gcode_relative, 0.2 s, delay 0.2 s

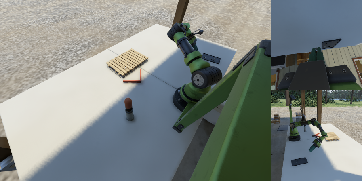R 156 -478 821, -72 -12 -69, 16 -99 0, 6. Camera 29 445 1297, 40 -44 -80, -74 -67 0

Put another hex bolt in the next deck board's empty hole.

G91 G1 X35.3 Y31.8 Z3.7 A0.7 B-5.5 C0.9 S0.1
